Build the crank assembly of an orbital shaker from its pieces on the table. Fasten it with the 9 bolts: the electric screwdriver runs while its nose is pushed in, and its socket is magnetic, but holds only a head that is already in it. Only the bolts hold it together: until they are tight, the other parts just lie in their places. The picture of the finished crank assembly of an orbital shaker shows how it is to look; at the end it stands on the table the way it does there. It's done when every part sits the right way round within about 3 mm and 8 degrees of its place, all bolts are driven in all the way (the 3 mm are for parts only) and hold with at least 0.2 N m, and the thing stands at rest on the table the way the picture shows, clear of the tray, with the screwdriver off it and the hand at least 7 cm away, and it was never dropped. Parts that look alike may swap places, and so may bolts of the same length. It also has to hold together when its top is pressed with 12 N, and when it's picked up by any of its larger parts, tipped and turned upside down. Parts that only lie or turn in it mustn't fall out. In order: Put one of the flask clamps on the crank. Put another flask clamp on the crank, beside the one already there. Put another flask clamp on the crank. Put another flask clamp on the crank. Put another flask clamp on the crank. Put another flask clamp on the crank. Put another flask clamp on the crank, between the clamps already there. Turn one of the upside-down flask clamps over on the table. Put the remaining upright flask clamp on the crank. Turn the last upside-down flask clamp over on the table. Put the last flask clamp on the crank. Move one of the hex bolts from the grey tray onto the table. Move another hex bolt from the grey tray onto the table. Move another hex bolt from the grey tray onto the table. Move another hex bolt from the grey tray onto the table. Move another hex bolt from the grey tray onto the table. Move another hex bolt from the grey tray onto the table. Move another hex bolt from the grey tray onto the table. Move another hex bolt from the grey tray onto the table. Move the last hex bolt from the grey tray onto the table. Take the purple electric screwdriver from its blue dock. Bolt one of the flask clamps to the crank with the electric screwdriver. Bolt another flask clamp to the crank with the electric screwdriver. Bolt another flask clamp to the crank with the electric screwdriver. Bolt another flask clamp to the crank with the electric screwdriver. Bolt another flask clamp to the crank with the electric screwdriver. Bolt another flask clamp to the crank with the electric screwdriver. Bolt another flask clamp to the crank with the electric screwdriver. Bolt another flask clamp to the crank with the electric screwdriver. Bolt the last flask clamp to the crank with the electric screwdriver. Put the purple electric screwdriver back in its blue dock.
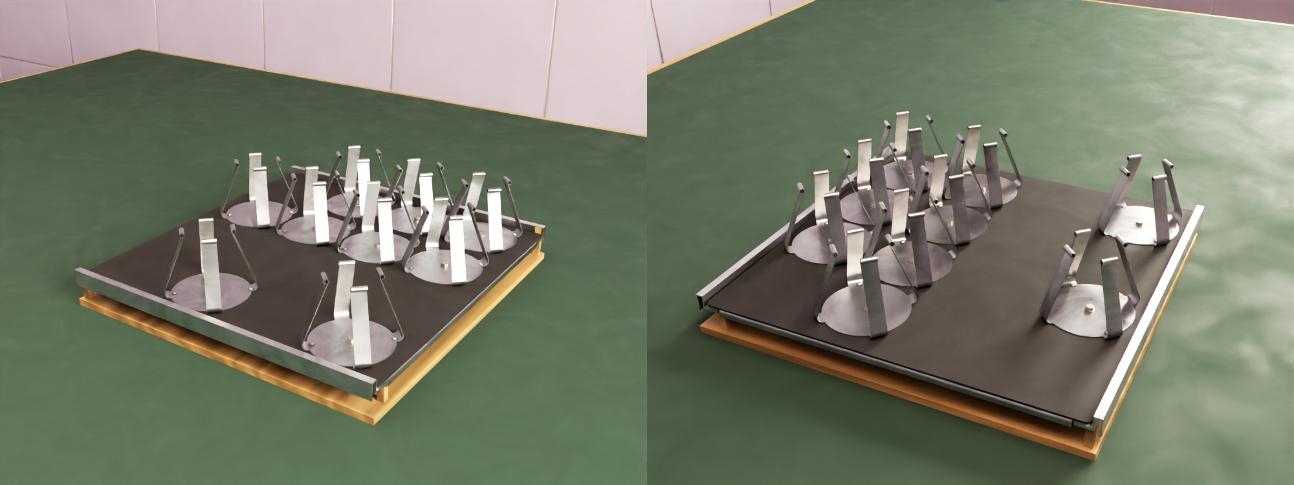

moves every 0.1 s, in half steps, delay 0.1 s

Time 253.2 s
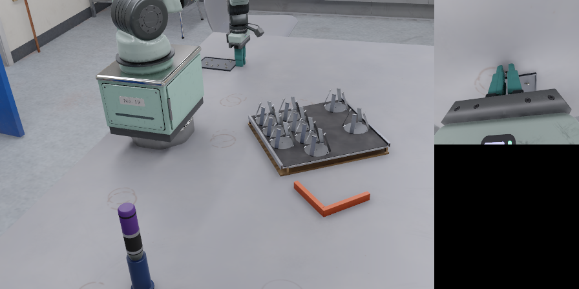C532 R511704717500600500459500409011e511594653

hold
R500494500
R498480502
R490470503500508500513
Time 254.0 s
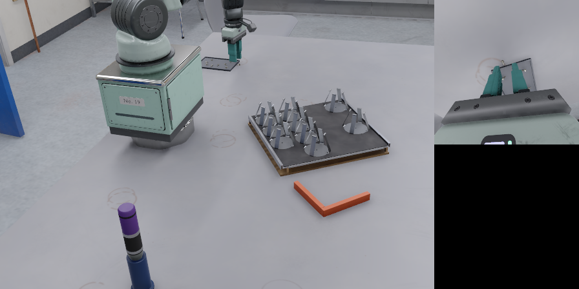C532 R503698718500600500438500421024e507587655

R454494508500542500500
R474498504500526500500
R490498501500512500500
hold
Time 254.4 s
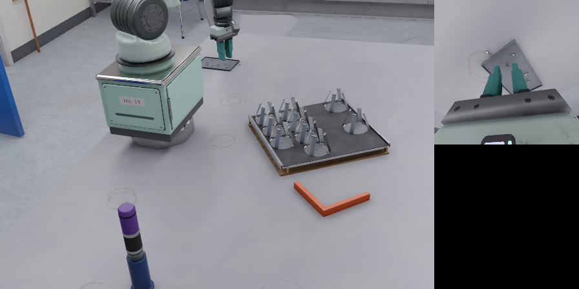C532 R497697719500600500423500436024e503584658

hold
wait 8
R500504500500500500490
R502514498
R502522496
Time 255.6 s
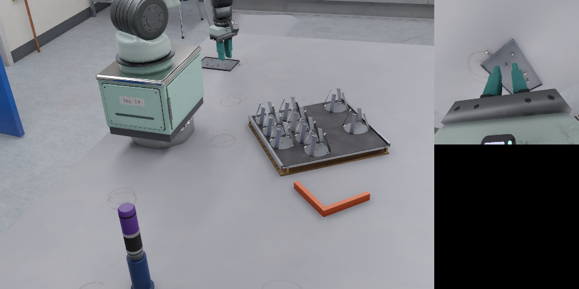C532 R496697719500600501423500436021e503584658

R502524498
R502520500
R502516500
R502510500
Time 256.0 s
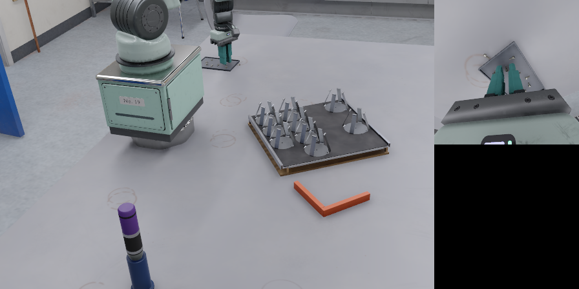C532 R497701718500600500423500436014e503587659

R500508500
hold
R500502500
R502500500500500500486
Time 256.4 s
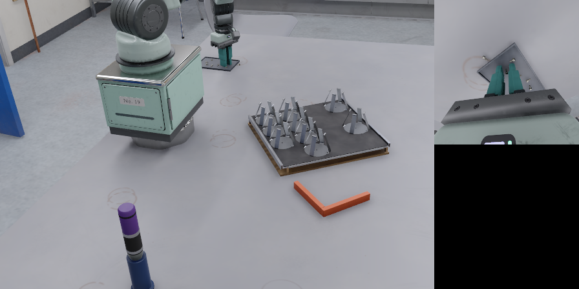C532 R497703718500600500423500436014e503588659

hold
R500500500
hold
hold
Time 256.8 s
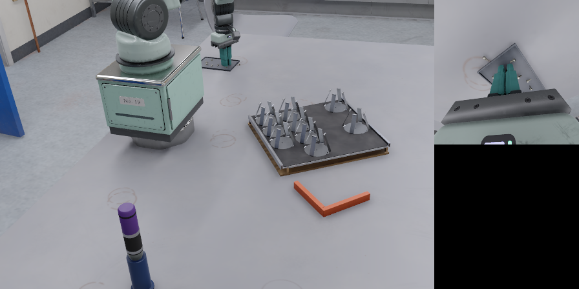C532 R497703718500600500423500436006e503588659

R500492500
R500484500
R500480500
R500482500
hold
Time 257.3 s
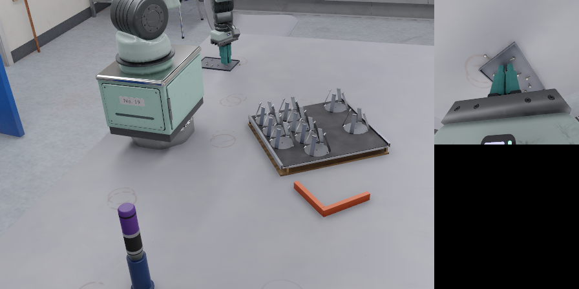C532 R497700718500600501423500436006e503586658

hold
hold
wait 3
R500498500500502500500
R500498498500512500500
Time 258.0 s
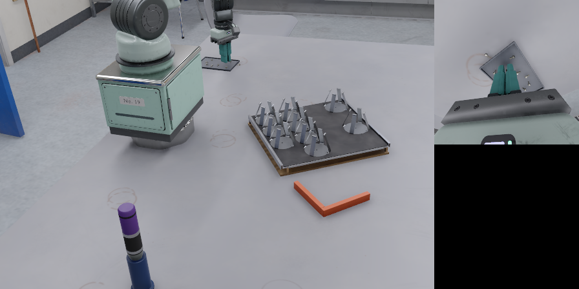C532 R497699718500600500423500437006e503585658

R502500498500524500500
R506500496500544500500
R510500493500560500500
R510500493500572500500e494490502
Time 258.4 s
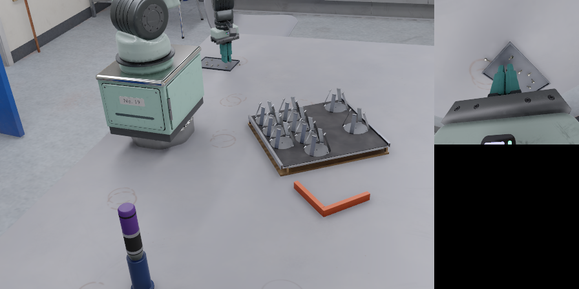C532 R498699717500600501408500461006e501583659

R512502493500578500500
R513500493500580500500
R512498493500578500500
R511498491500580500500
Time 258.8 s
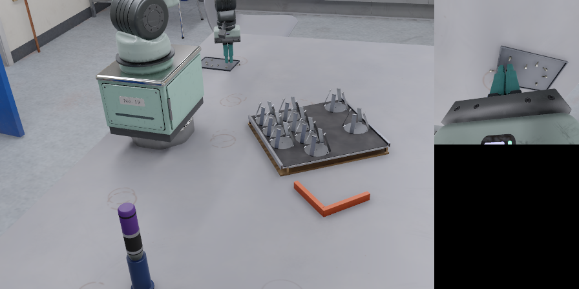C532 R500699716500600500400500508006e500582659

R509500491500580500500
R511500491500582500500
R512500493500580500500
R512500493500580500500
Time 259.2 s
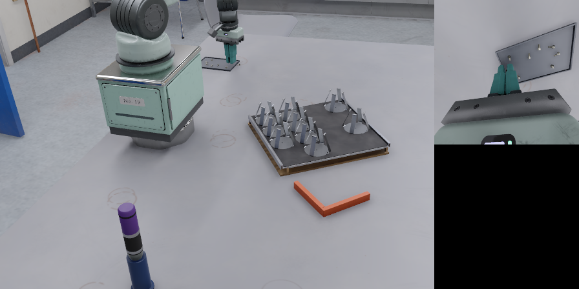C532 R502699714500600500420500561006e497579661

R512500493500580500500
R512500493500580500500
R511500491500580500500
R510500493500578500500
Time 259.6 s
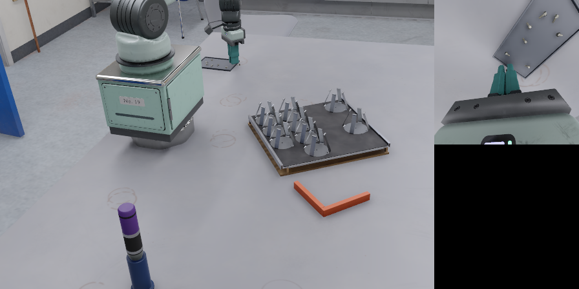C532 R505699713500600500472500596006e492577663

R512500493500580500500
R512502493500576500500
R509504491500568500500
R506510494500552500500
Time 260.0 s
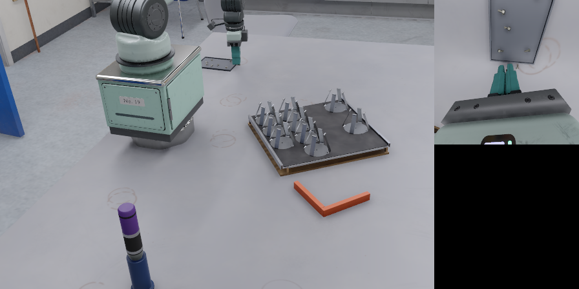C532 R507699711500600500520500598006e490576665

R506514498500534500500
R504516500500518500500
R502516500
R500514500
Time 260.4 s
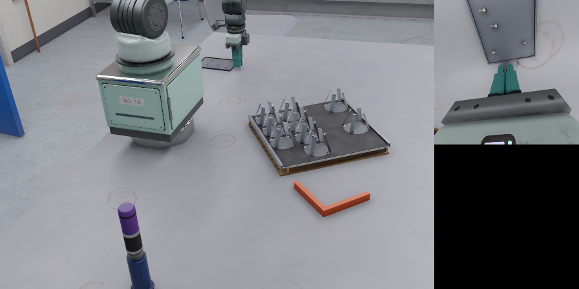C532 R508702711500600500541500591006e488578666

R500510500
hold
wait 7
R500500500500500500515
R500500500500500500505
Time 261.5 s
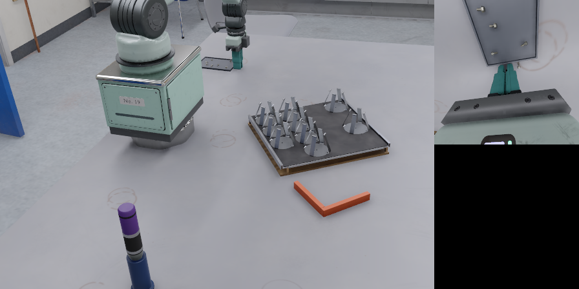C532 R508704711500600500541500591006e488579667

hold
hold
hold
hold
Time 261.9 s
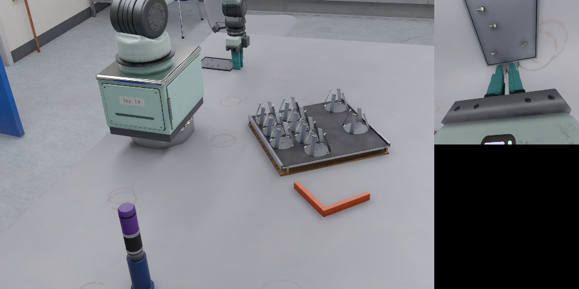C532 R508704711500600500541500591011e488579667

R500492500
R500480500e505486490
R498474502500492500513
R492476505500478500500
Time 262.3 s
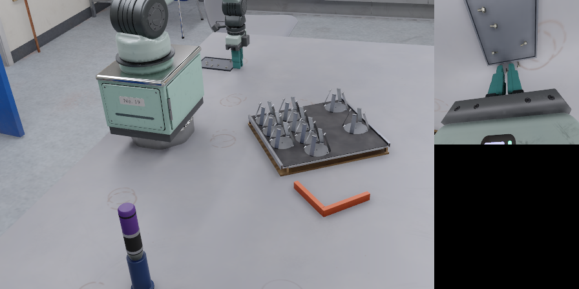C532 R508702711500600500541500591011e489578666

R483484509500460500500
R477490512500446500500
R473494514500434500500
R471496516500430500500
